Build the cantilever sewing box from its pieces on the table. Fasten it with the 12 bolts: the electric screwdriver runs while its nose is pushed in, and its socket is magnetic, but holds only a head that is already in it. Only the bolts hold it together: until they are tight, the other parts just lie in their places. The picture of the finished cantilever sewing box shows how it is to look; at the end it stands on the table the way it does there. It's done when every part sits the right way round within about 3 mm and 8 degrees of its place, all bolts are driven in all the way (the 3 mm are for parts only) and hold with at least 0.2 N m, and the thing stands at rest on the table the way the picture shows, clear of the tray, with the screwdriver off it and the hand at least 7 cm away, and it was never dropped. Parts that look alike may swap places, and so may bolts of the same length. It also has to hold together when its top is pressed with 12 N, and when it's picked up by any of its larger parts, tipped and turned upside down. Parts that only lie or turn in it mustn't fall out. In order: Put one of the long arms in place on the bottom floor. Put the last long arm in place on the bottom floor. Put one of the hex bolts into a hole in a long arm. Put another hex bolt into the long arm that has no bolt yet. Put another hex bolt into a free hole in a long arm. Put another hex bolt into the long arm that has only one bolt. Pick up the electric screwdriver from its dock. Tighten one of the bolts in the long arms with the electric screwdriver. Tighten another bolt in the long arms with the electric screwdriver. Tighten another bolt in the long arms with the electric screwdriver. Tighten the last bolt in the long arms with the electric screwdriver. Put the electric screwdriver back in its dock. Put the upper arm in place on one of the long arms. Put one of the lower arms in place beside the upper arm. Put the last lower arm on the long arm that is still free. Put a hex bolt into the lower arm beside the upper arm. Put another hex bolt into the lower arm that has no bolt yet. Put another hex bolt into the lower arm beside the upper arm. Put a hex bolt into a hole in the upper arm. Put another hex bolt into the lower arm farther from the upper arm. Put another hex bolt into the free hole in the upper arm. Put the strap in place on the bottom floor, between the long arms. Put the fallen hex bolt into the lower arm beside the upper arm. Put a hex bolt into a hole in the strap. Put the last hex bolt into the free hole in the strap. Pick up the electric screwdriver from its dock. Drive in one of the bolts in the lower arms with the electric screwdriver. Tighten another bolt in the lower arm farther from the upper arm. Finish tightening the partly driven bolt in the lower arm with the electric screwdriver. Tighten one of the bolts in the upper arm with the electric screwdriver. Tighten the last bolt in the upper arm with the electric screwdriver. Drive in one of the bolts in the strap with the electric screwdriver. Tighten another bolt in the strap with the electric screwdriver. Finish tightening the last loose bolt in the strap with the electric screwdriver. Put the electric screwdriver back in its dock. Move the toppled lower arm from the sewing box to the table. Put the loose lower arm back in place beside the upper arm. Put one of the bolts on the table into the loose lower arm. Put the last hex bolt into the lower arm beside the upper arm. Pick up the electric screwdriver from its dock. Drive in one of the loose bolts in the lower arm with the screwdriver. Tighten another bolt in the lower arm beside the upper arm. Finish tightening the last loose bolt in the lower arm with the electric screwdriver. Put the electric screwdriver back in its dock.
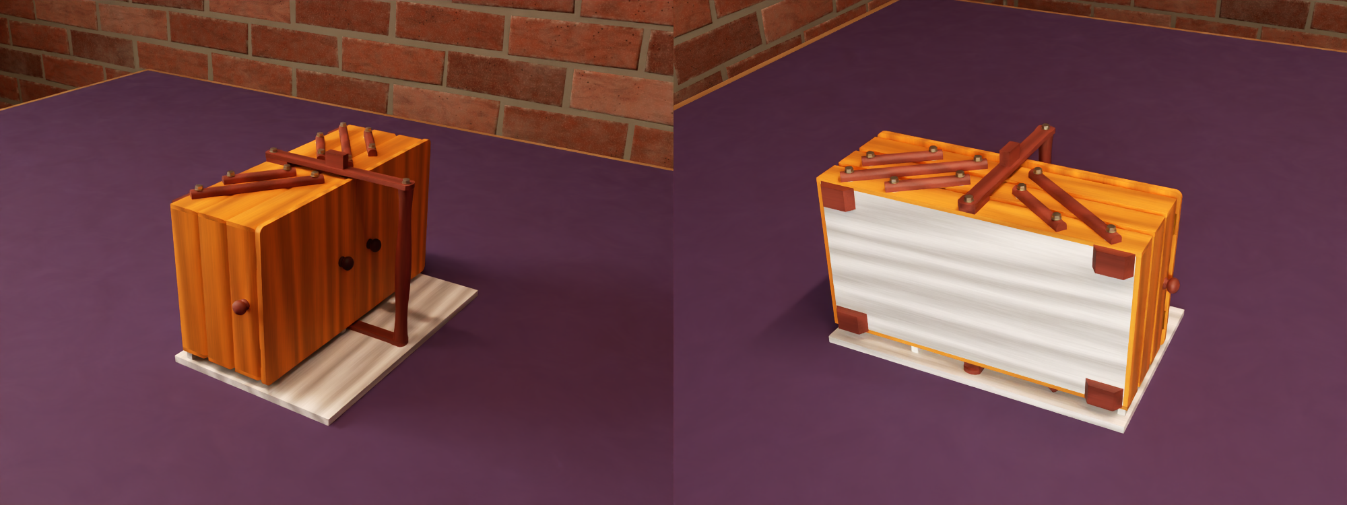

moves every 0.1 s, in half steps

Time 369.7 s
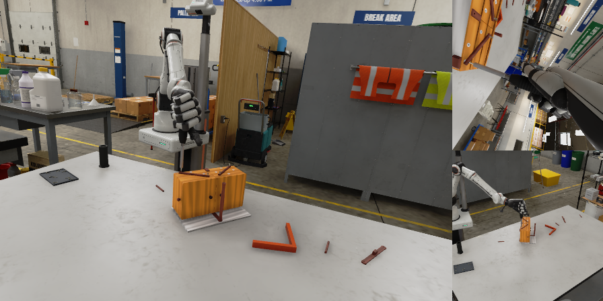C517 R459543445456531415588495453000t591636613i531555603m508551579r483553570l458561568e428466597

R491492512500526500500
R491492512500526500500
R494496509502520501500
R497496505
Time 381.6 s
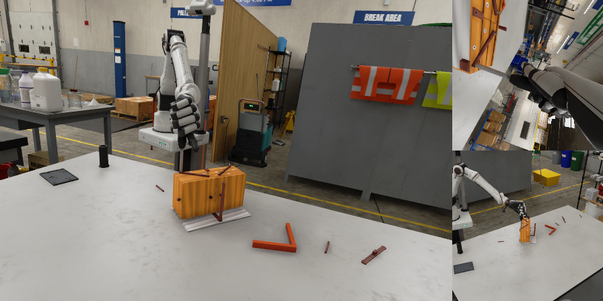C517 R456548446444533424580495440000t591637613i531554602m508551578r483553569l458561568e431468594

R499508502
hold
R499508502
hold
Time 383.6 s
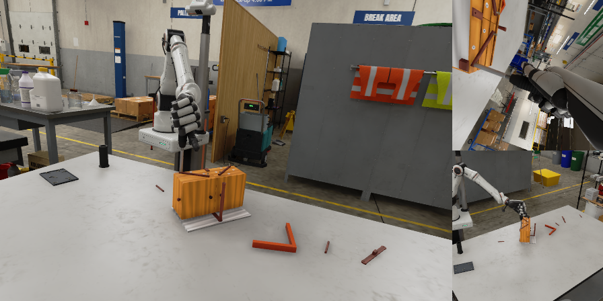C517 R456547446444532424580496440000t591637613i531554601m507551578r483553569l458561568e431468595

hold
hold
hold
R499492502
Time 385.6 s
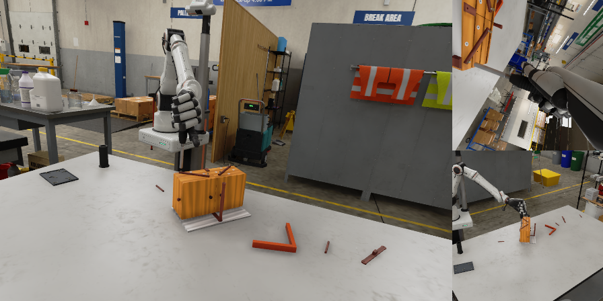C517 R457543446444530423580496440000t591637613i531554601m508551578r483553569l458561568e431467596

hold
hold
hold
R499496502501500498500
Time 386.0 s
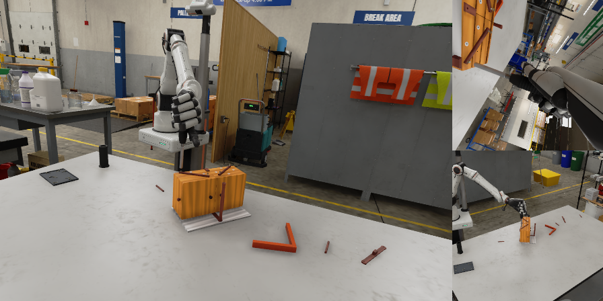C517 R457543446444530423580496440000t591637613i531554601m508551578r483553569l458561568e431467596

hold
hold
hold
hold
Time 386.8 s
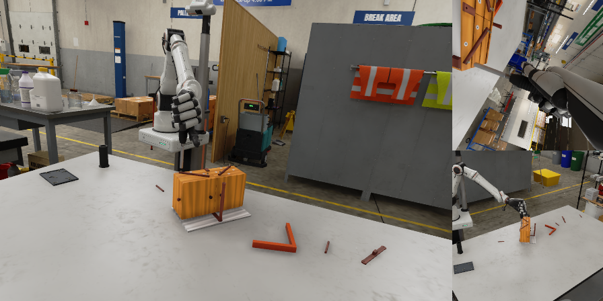C517 R457543446444530423580495440000t591637613i531554601m508551578r483553569l458561568e431467596

hold
hold
hold
hold
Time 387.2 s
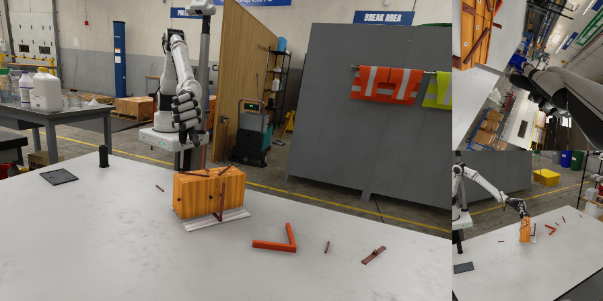C517 R457543446444530423580495440000t591637613i531554601m508551578r483553569l458561568e431467596

hold
hold
R501494502501496498500
R510488503501484498500
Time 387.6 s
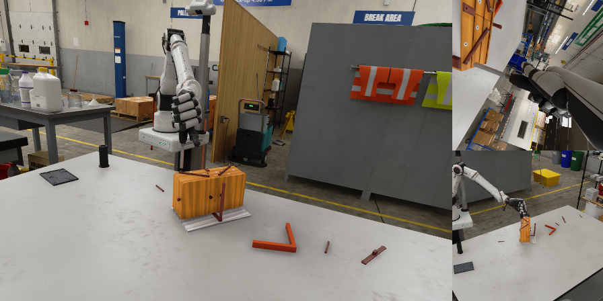C517 R457543446445530423580495441000t591637613i531554601m508551578r483553569l458561568e431467597

R518484503502474501500
R524486502502472501500
R527490499502472499500
R530494497503470497500
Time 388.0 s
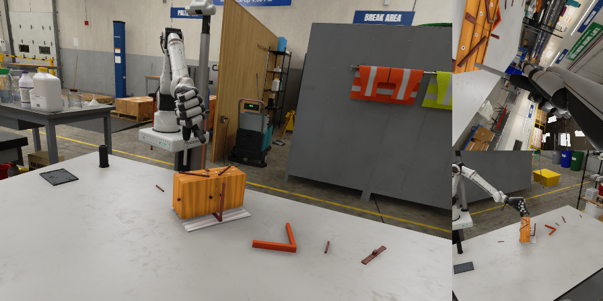C517 R463541445461530413590496457000t591637613i531554601m508551578r483553569l458561568e428465598

R536498495502470499500
R543500495502472499500
R555500494502480499500
R564502492501488498500
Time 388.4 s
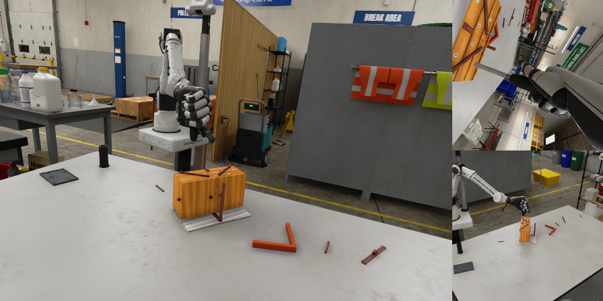C517 R474541443477531408597496475000t591637613i531554601m508551578r483553569l458561568e428467595

R560504493
R549502494
R536500497
R527500499
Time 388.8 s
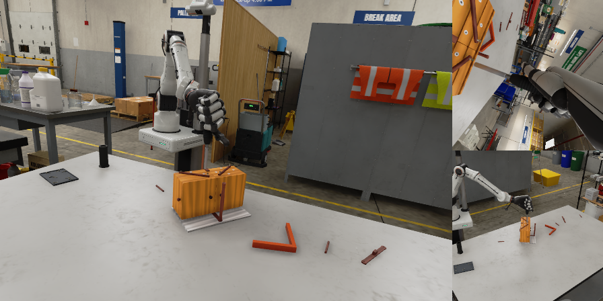C517 R485542441479531407597496477000t591637613i531554601m508551578r483553569l458561568e432469592

R514500502
hold
hold
R499496502
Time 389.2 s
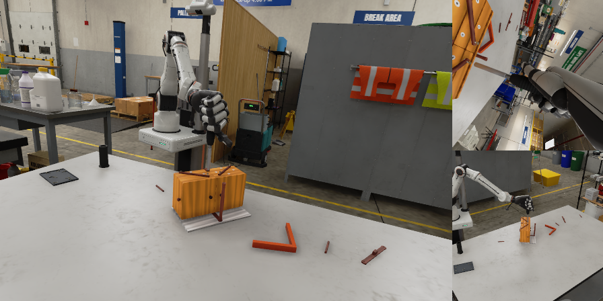C517 R487542441479530407597496477000t591637613i531554601m508551578r483553569l458561568e433470591

hold
hold
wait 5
R499496504502500501500
hold
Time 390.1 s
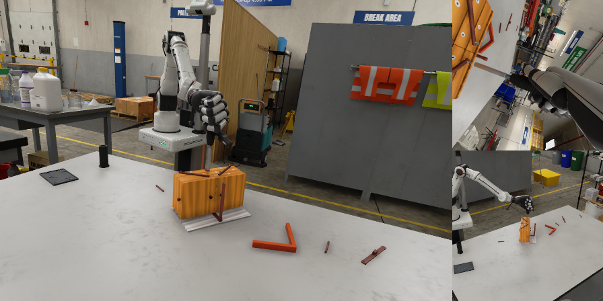C517 R487542441479531407597496477000t591637613i531554601m508551578r483553569l458561568e433470591

hold
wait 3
R499498502
R499500502
R499504502
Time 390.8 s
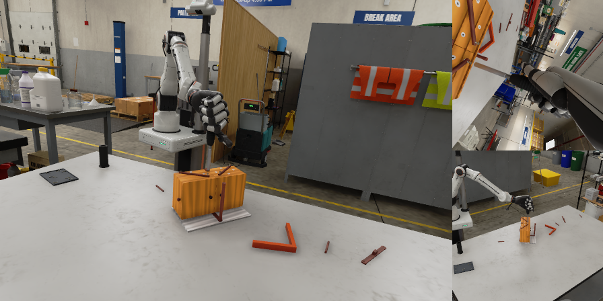C517 R487543441479531407597496477000t591637613i531554601m508551578r483553569l458561568e433470591

R499506502
R498506501
R498504501
R498504501
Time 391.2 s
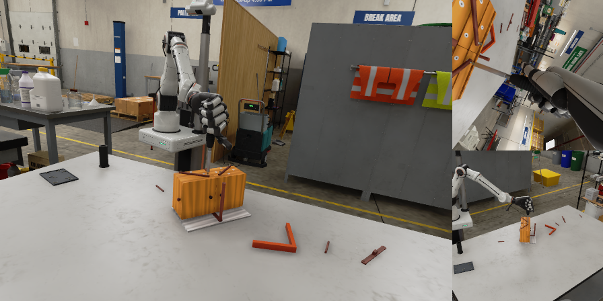C517 R487544441479531407597496477000t591637613i531554601m508551578r483553569l458561568e433470590

R499502502
R499500502
R499498502
hold
R499498504
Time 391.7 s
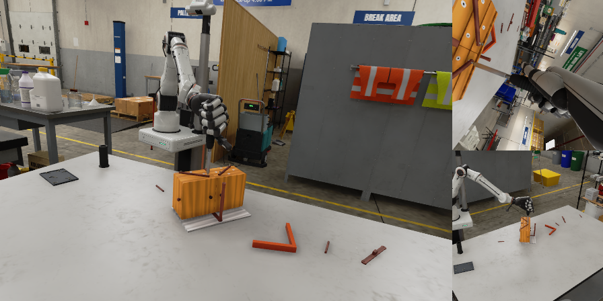C517 R487545440479531407597496477000t591637613i531554601m508551578r483553569l458561568e433471590

hold
R499498502
hold
hold
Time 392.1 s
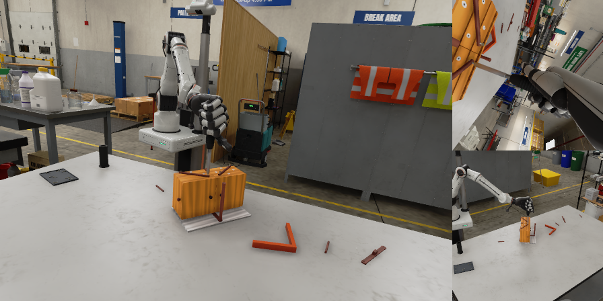C517 R487546440479531407597496477000t591637613i531554601m508551578r483553569l458561568e433471589

hold
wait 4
R499498504
hold
hold
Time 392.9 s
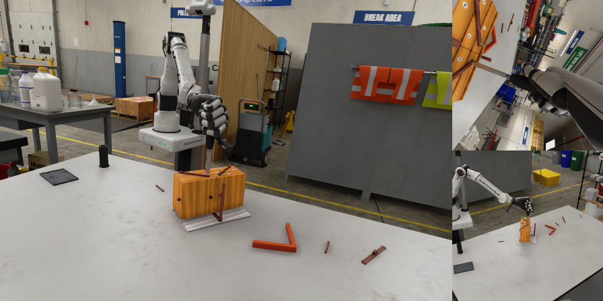C517 R487546440479531407597496477000t591637613i531554601m508551578r483553569l458561568e433471589

R499496504
hold
R499496504
hold
R498498506
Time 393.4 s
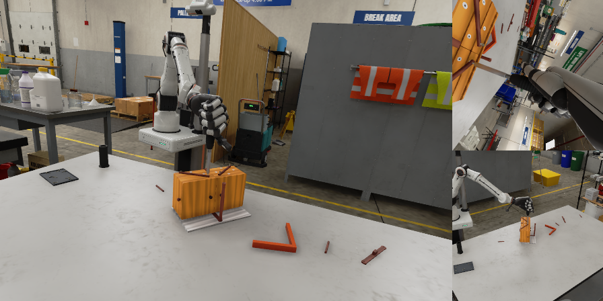C517 R487546441479531407597496477000t591637613i531554601m508551578r483553569l458561568e433471590

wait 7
R499498502
hold
R499498502
R501498502
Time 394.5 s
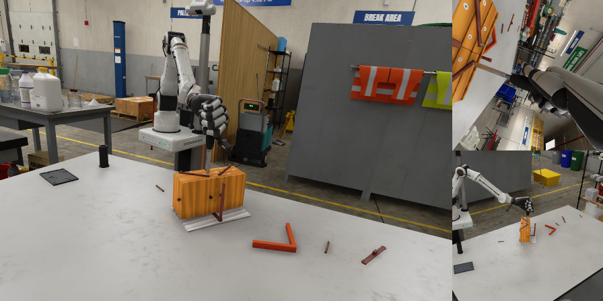C517 R487546441479531407597496477000t591637613i531554601m508551578r483553569l458561568e433471590

hold
R499498504
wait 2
R497498503
hold
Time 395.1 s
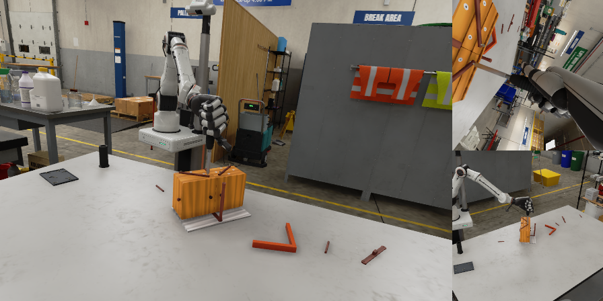C517 R487546441479531407597496477000t591637613i531554601m508551578r483553569l458561568e433471590

R498498501
R500498500
R502498501
R501498502
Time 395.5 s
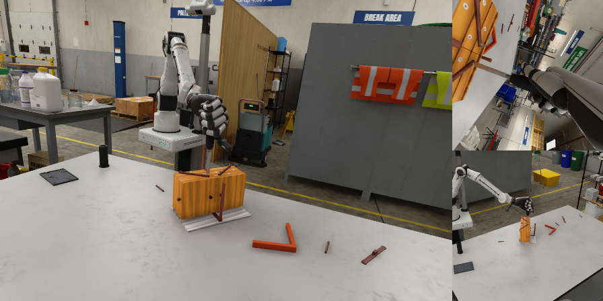C517 R487546441479531407597496477000t591637613i531554601m508551578r483553569l458561568e433471589

R501498504
R499498504
hold
hold
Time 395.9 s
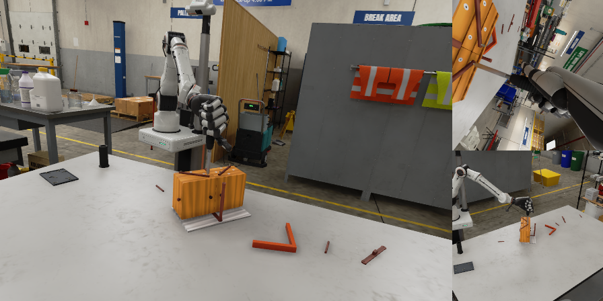C517 R487546441480531407597497477000t591637613i531554601m508551578r483553569l458561568e433471590

hold
hold
hold
hold
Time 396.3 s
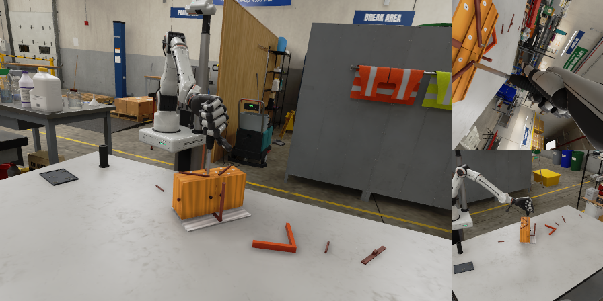C517 R487546441480531407597496477000t591637613i531554601m508551578r483553569l458561568e433471590

hold
hold
hold
R498502501
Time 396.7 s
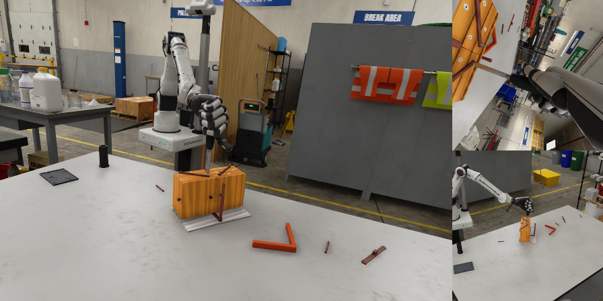C517 R487546441480531407597497477000t591637613i531554601m508551578r483553569l458561568e433471590

R498506499
R498510499i500501495
R496512499
R496510499
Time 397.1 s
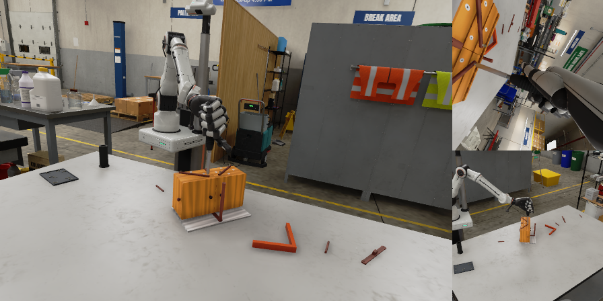C517 R486547440480532407597496477000t591637613i531553601m507551578r483553569l458561568e433471589

R498508499i501501495
hold
hold
R498508501i500501495
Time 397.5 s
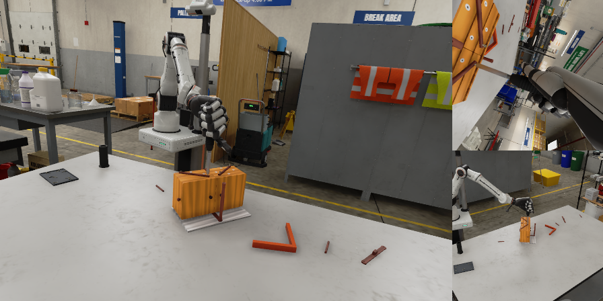C517 R487547440480533408597496477000t591637613i531553600m507551578r483553569l458561568e433471589

Rr500502498
hold
R498508501
hold
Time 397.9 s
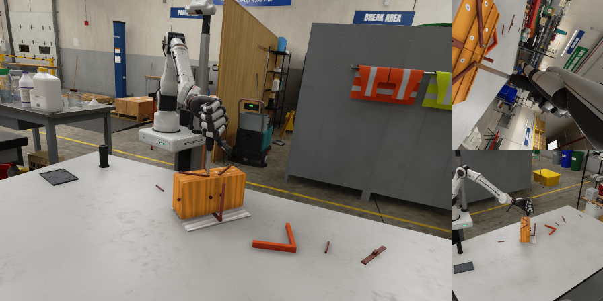C517 R487548440480533408597496477000t591637613i531553600m507551578r483553568l458561568e433471588

hold
R498508501
hold
R498508499i500501495
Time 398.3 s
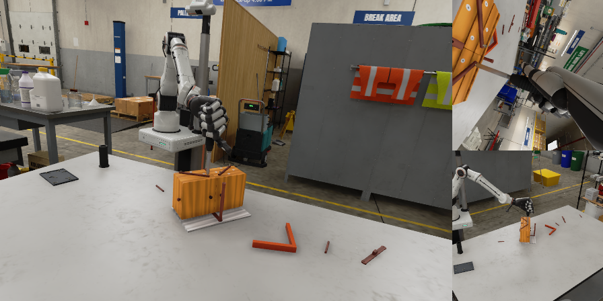C517 R487548440480533408597496477000t591637613i531553600m507551578r483553568l458561568e433471588

hold
R498508501
R498508501
hold
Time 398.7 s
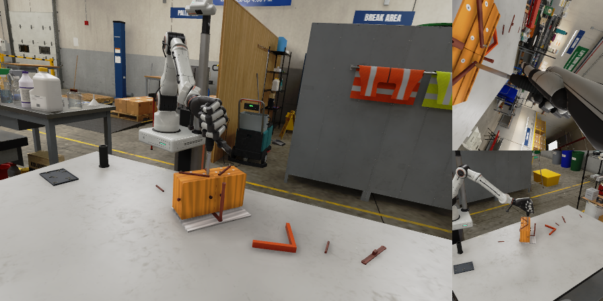C517 R487548440480533408597496477000t591637613i531553600m507551578r483553568l458561568e433471588

hold
hold
hold
R498508501
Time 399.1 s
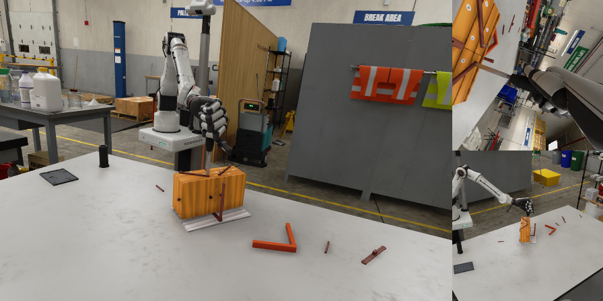C517 R487548440480533408597496477000t591637613i531553600m507551578r483553568l458561568e433472588

hold
Ri501501495
R498508501
hold
